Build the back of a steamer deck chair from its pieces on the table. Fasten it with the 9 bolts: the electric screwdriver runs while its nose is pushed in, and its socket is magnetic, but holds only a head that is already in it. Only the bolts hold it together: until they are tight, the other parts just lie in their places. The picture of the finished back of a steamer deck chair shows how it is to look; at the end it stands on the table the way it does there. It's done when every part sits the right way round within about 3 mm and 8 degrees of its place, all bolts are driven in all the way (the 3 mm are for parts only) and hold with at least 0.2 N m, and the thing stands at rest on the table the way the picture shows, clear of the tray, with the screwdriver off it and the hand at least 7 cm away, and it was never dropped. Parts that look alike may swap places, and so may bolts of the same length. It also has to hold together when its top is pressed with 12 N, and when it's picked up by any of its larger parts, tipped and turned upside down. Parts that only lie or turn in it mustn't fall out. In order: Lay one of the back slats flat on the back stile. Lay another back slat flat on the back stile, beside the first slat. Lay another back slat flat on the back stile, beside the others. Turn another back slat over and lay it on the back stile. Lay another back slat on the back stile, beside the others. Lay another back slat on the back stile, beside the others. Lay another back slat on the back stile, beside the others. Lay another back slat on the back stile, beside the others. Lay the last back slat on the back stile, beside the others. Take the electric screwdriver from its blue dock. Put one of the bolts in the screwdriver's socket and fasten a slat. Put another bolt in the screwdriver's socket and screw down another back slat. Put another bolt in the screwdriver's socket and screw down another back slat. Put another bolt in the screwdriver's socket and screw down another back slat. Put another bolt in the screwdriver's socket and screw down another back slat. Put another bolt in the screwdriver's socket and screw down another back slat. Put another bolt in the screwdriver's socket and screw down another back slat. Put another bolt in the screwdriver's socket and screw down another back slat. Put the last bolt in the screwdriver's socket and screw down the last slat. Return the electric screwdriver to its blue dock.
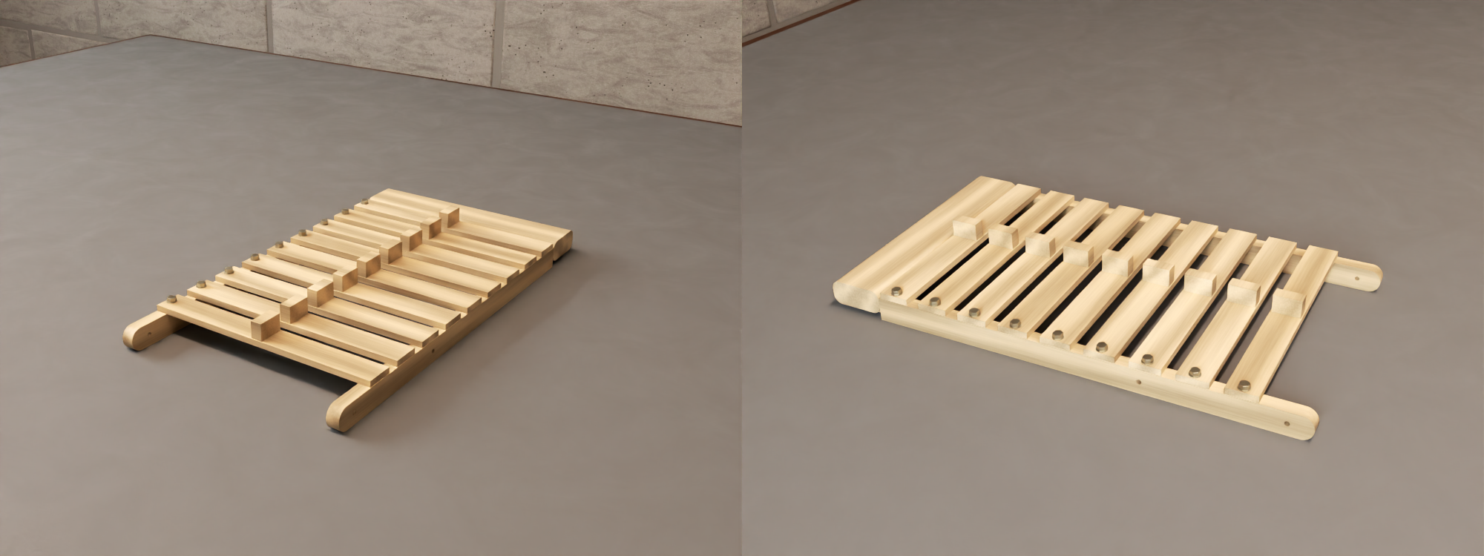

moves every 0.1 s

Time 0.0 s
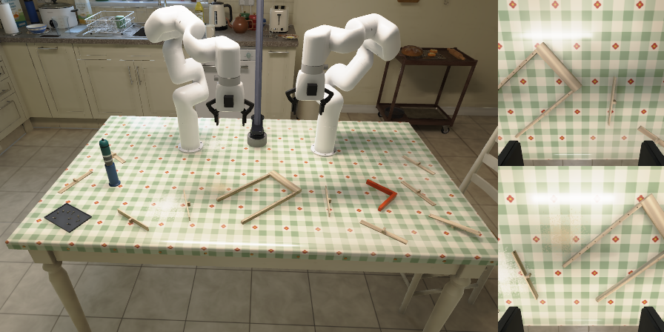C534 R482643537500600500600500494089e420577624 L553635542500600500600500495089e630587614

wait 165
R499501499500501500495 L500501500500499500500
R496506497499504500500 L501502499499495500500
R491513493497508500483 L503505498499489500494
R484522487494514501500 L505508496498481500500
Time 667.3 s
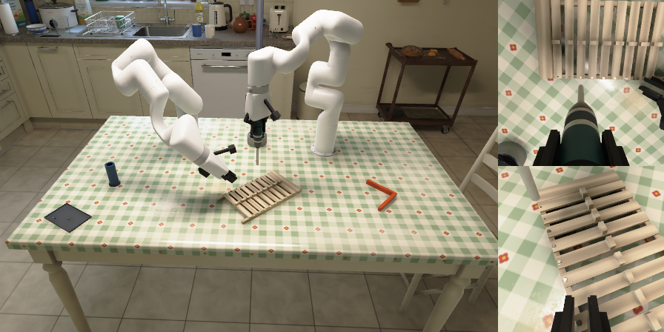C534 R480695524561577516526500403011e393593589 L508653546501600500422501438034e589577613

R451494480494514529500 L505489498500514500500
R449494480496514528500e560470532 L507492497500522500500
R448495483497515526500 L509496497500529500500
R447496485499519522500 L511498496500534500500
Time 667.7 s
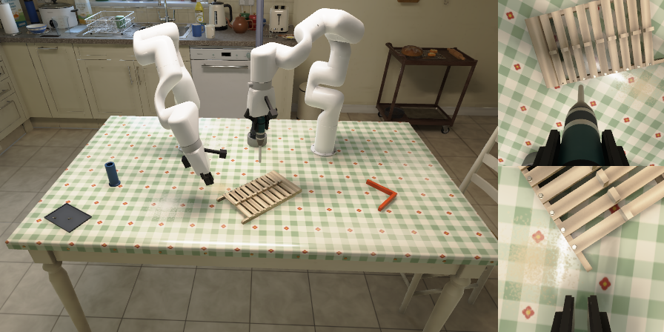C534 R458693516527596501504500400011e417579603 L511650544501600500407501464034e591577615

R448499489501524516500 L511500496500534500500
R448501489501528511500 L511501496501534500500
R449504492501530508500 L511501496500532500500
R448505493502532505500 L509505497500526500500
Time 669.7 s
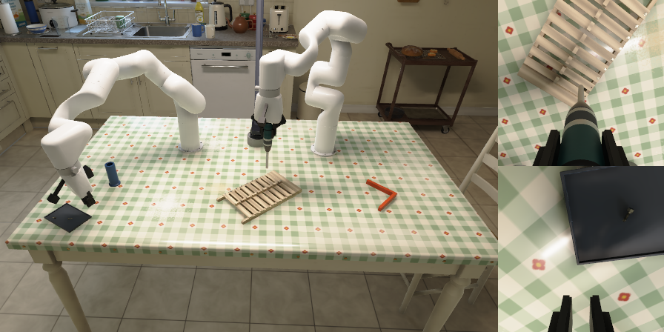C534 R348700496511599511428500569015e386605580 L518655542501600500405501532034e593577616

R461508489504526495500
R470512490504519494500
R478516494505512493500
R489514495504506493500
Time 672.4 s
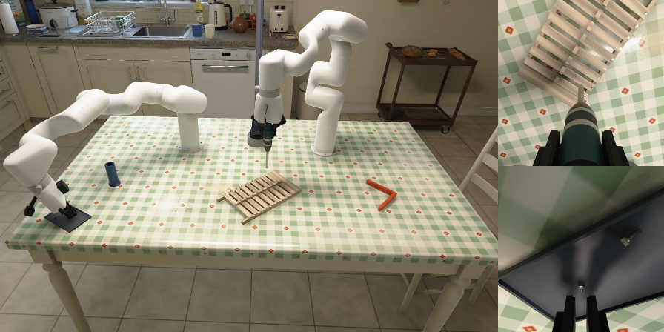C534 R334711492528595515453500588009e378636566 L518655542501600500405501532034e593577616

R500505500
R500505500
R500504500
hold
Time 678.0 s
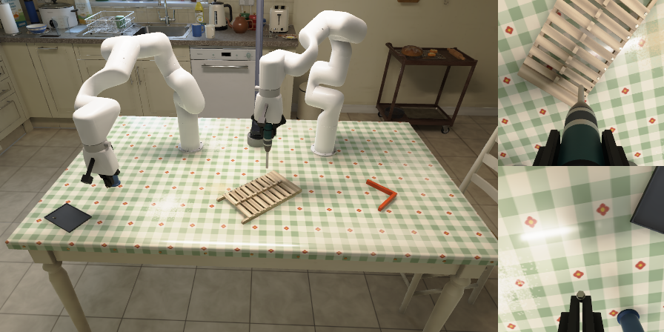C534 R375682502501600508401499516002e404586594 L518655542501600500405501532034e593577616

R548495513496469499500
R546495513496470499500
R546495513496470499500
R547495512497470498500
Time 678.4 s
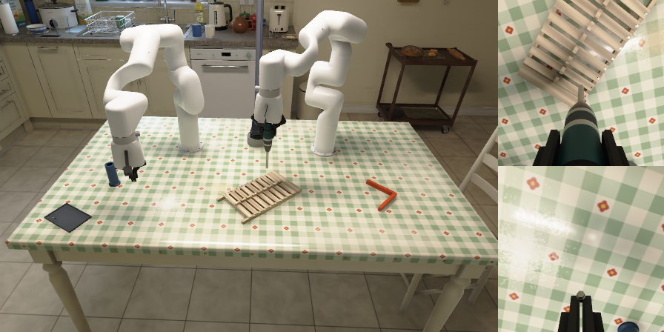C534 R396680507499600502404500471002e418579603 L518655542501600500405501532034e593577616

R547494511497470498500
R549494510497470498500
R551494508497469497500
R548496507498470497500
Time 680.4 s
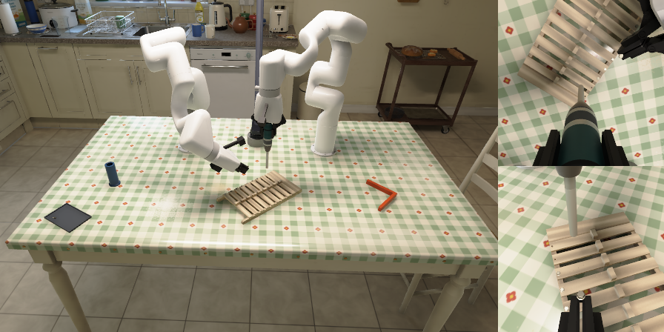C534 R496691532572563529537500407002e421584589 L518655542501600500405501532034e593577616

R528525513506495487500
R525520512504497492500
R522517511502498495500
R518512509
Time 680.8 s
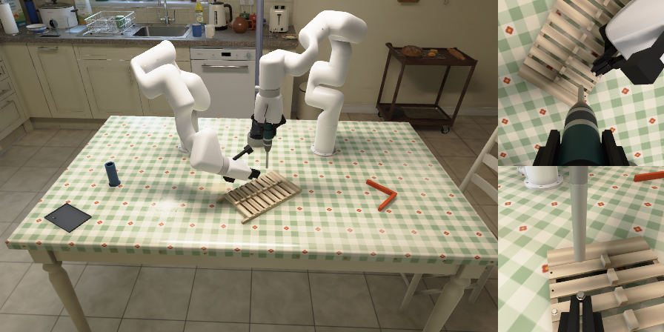C534 R508700537578550537543500410002e416594573 L518655542501600500405501532034e593577616

R514510507
R510506505
R506504504
hold
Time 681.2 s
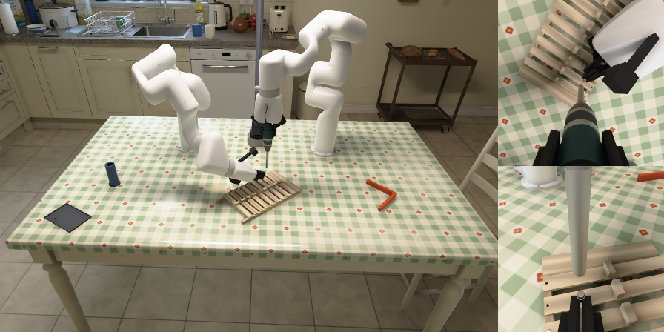C534 R512703539578550537543500410002e417596571 L518655542501600500405501532034e593577616

hold
hold
R500500500
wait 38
L498501499
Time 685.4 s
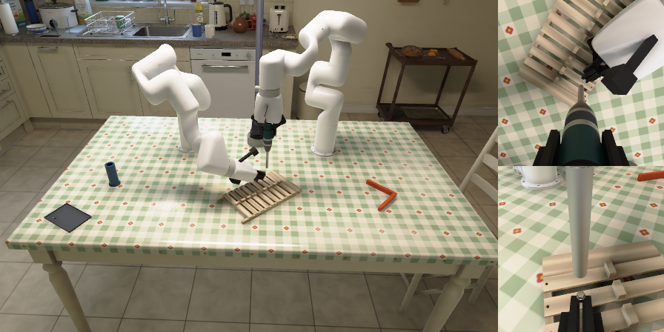C534 R512704540578550537543500410002e417596571 L518655542501600500405501532034e593577616

L496504498
L495506497
L496505498
L498504499
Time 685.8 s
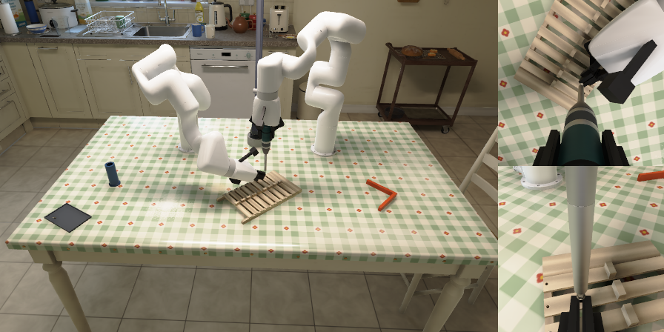C534 R512704540578550537543500410002e417596571 L516658541501600500405501532034e592577614

R500499500 L500504500
L500504500
L500503500
L500502500
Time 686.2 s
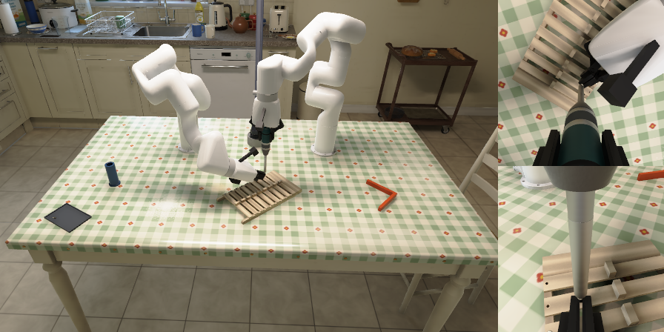C534 R512704540578550537543500410002e417596571 L516659541501600500405501532034e591577614

hold
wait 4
L500500500
L500500500500496500500
L500499500500479500500
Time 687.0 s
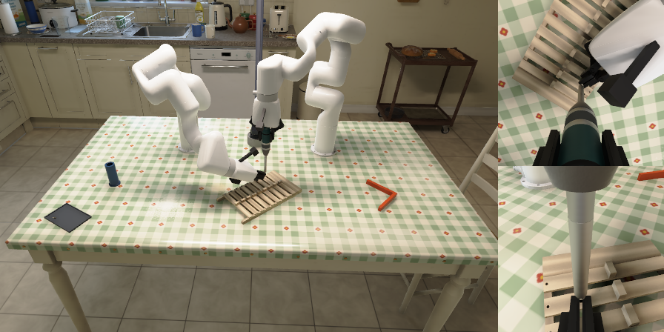C534 R512704540578550537543500410002e417596571 L516659541501600500405501530034e591577614

L500499500500462500500
L501499500499454500500
L501499500499454500500
L501499500500452500500
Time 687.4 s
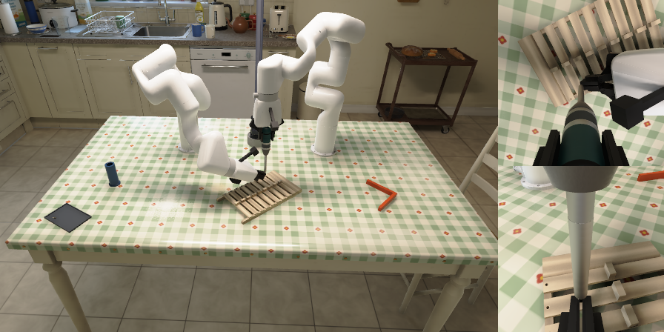C534 R513703540578550537543500410002e417596571 L516659541501600499405500469034e591577615

L500499500500453500500
L500499501500463500500
L500499500500489500500
L500499500500510500500
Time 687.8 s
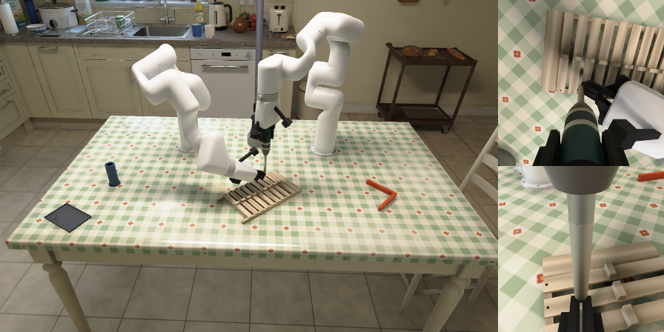C534 R512703540578550537543500410002e417596571 L516659541500600499429500429034e591577616

L499499500500511499500
L499499500500505499500
hold
hold
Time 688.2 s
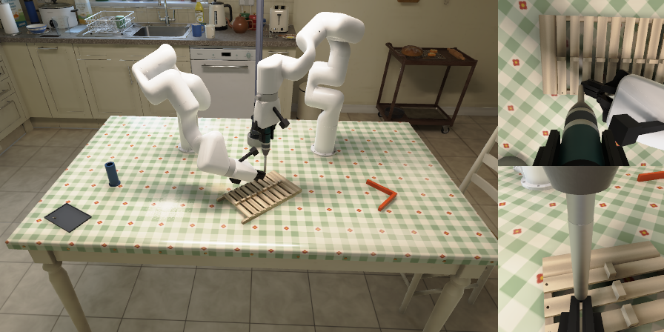C534 R512703540578550537543500410002e417596571 L516659541501600500422500437034e591577615

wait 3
L501497500
L501494500
L502490501
L503488502
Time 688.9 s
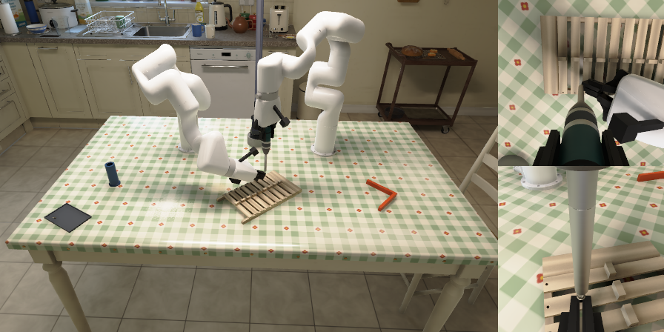C534 R512703540578550537543500410002e417596571 L517657541501600500422501437034e591577616

L504493502
R500501500 L504499501
L503502501
hold
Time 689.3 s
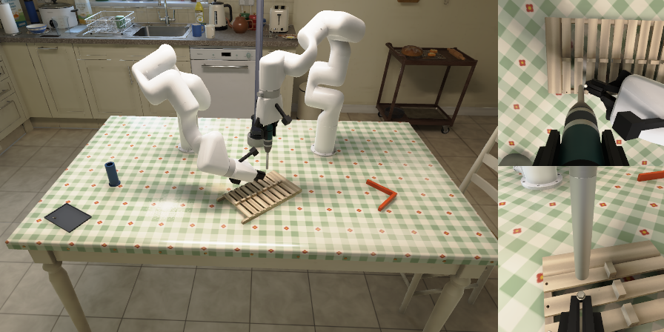C534 R512704540578550537543500410002e417596571 L518656542501600500423501437034e592577617

hold
hold
Le496500504
hold
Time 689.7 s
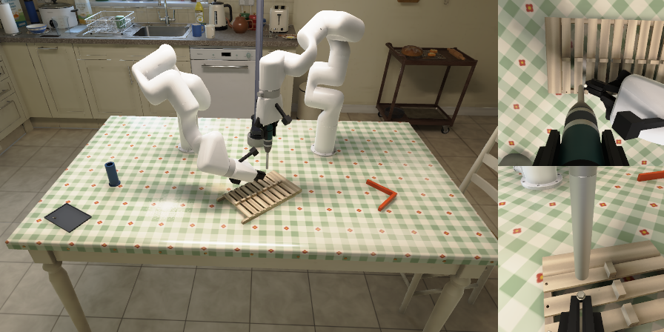C534 R512704540578550537543500410002e417596571 L518656542501600500422501437034e591577618

hold
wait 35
L499499500
L496501498501500500500
L494503497
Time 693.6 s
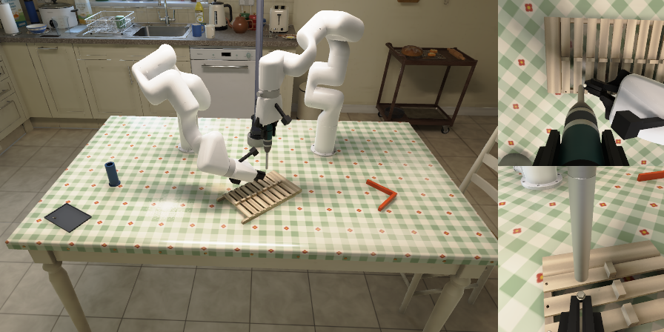C534 R512704540578550537543500410002e417596571 L517656542501600500422501437034e590577617

L496505497
L497504498
R500499500 L498503499
L499503500
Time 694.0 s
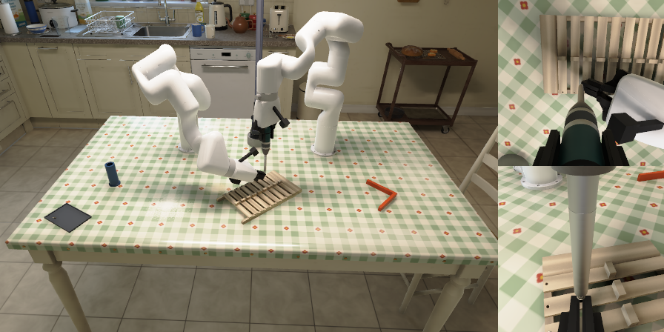C534 R512704540578550537543500410002e417596571 L516658541501600500423501437034e589577615

L500503500
L501503500
hold
hold
hold
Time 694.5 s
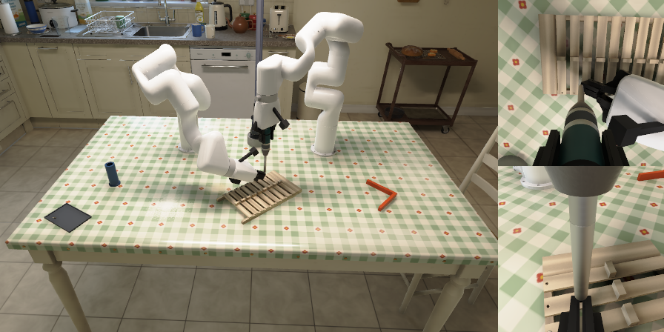C534 R512704540578550537543500410002e417596571 L516659541501600501422501437034e589577615

hold
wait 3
L500500500500514500500
L499500500500533500500
L499499500500544501500
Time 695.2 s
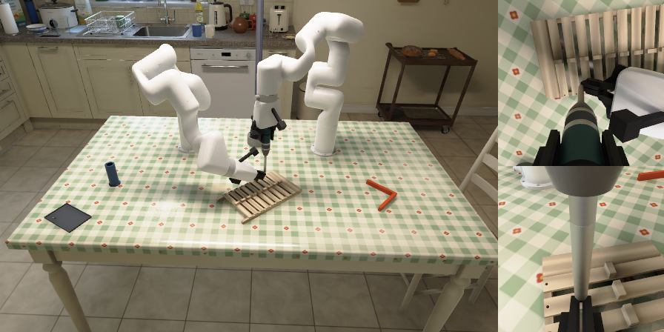C534 R512704540578550537543500410002e417596571 L516659541501600501410501456034e589577615

L499499500501546501500
L499499500501546501500
L499500500500547500500
L499499501500545501500
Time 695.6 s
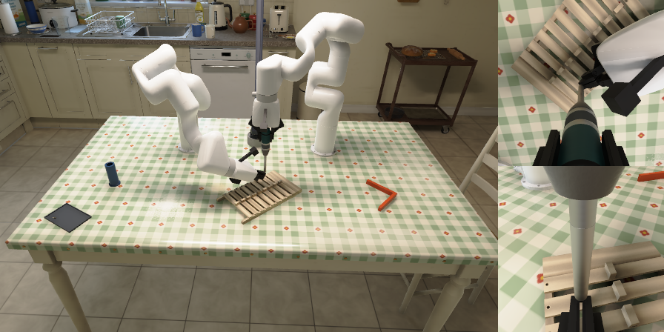C534 R512703540578550537543500410002e417596571 L516660541501600500403501524034e590577614

L500498500501522501500
L500499500501495500500
L500499500500486500500
L499500500
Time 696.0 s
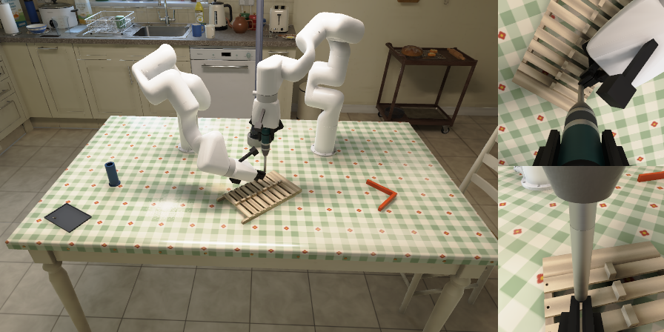C534 R512703540578550537543500410002e417596571 L516660541501600500406501533034e590577614

hold
L500499500501500500500
hold
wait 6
L500499500501500500500
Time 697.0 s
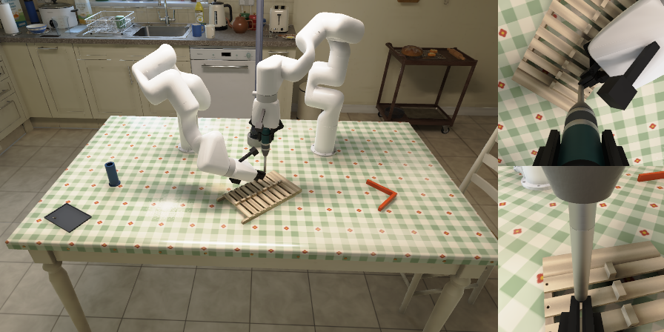C534 R512703540578550537543500410002e417596571 L515660541501600500405501532034e590577614

hold
hold
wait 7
R500500500500500500514
R500500500500500500505
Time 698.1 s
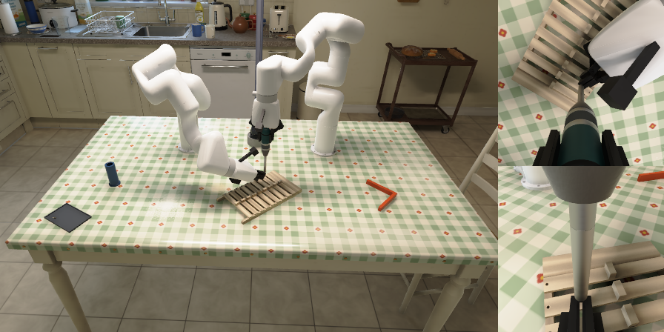C534 R512703540578550537543500410007e417596571 L516660541501600501405501532034e590577614

hold
hold
R500501500
R500504500 L500498500
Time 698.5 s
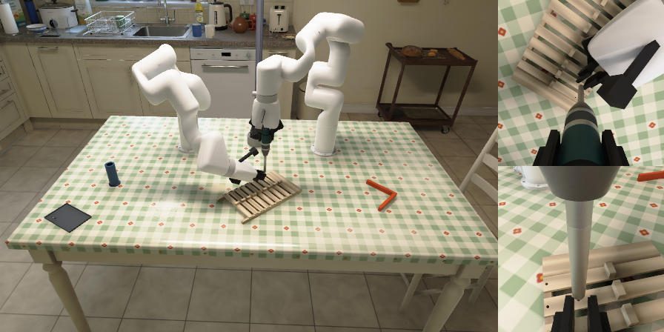C534 R512704539578550537543500410011e417596571 L516660541501600501405500532034e590577613

R500507500 L500497500
R501509501 L501496502
R501509500 L502497506
R500507500 L501499511
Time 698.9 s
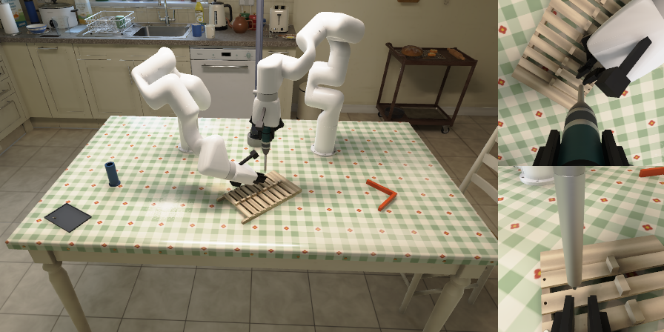C534 R513707540578550537543500410011e416599568 L516659542501600501405500532034e590577615

R499504499 L499501515
R500502501 L497504515
R500502501 L495507514
R500502500 L495510511
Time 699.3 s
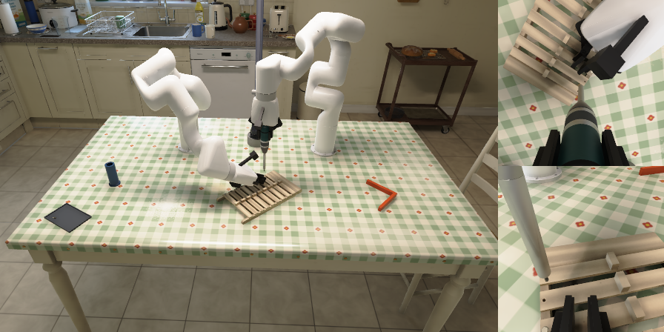C534 R512708540578550537543500410011e416599568 L515662549501600501405501532034e592577618

R500503500 L494510507
L497510503
L499509502
L500505500
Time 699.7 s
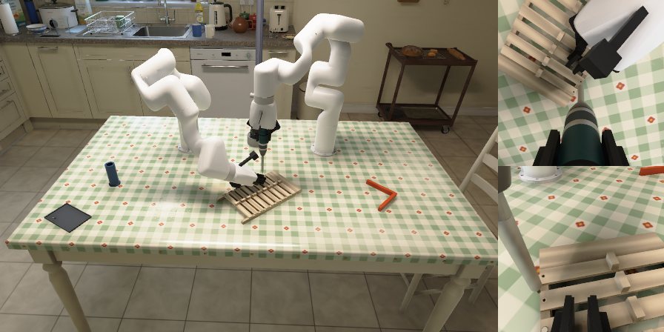C534 R512708540578550537543500410011e416600567 L514666550501600501405500532034e591577617

L500503500
hold
L500500500
hold
hold
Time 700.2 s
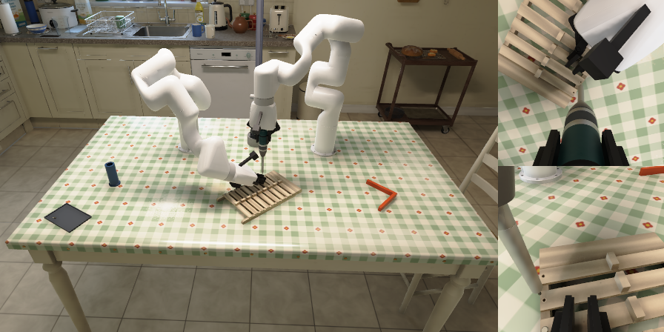C534 R512708540579549537543500410011e416600567 L514667550501600501405500532034e591577617

Re489507496
hold
hold
hold
hold
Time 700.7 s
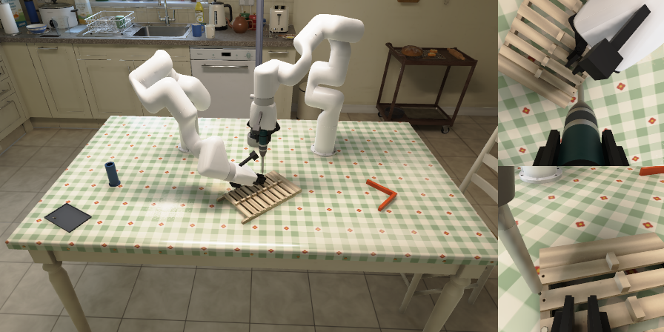C534 R513708539578549537543500410011e413601567 L514666550501600501405500532034e591577617

hold
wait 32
L499501499499500500500
L498503499499500499500
L499504500
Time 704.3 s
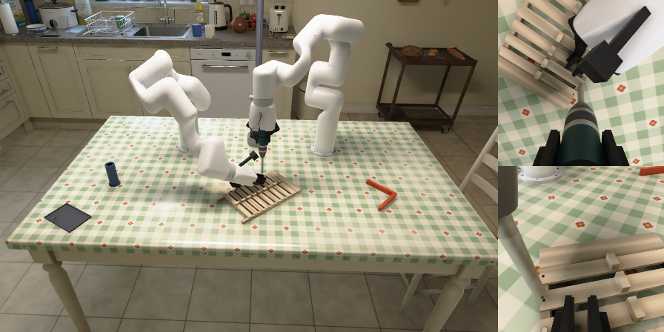C534 R513708539579549537543500410011e413601566 L513668550502600501405502532034e591577616

L500503500
L500502500
R500503501 L500502500
L500501500
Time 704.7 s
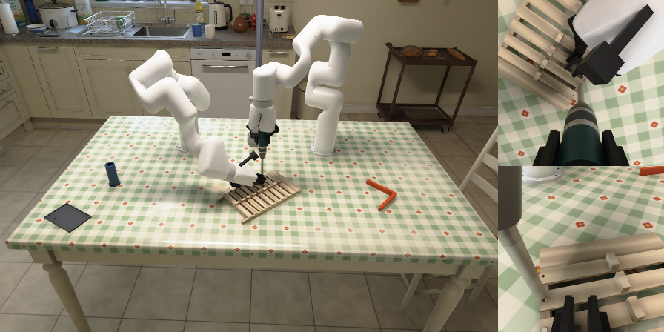C534 R513708539579549537543500410011e413601566 L513669550502600500405501532034e590577616

L500501500
L500501500
L500501500
hold
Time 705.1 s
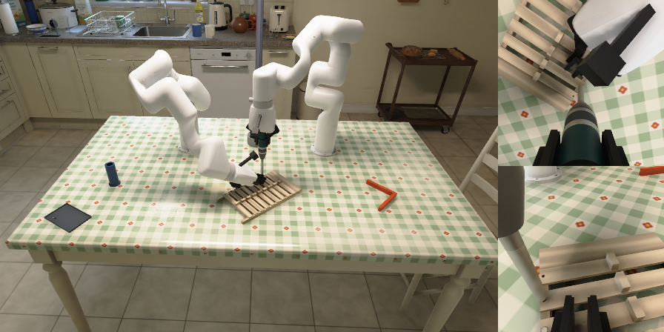C534 R513708539579550537543499410011e413601567 L513670550502600500405502532034e590577616

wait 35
L500500499
L500501499
L500502500
L500501500
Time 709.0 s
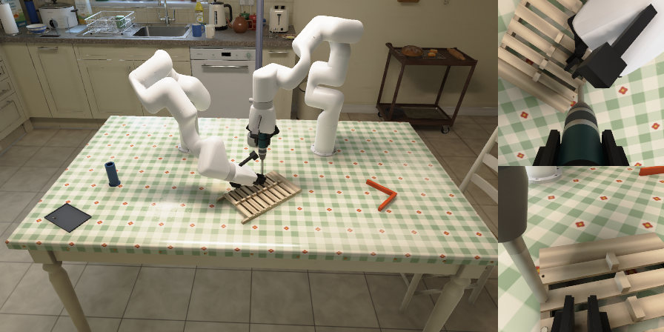C534 R513708539579550537543499410011e413601567 L513670549502600500405501532034e590577615

L500501500
L500501500
L500502500
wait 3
L501501501
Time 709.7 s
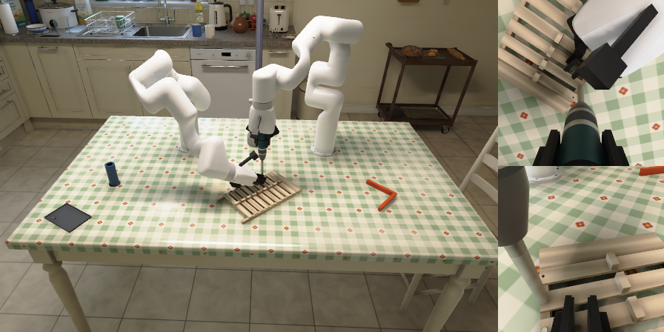C534 R513708539579550537543499410011e413601567 L513671549502600501405502532034e590577615

hold
L502501502
hold
L502501501
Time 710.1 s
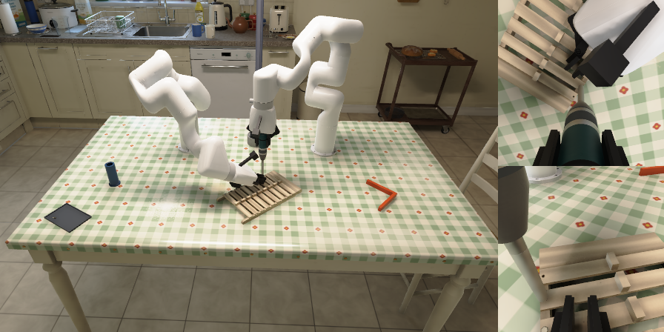C534 R513708539579549537543499410011e413601567 L513671550501600500405501532034e590577616

L501501501
hold
L500501500
L499501499
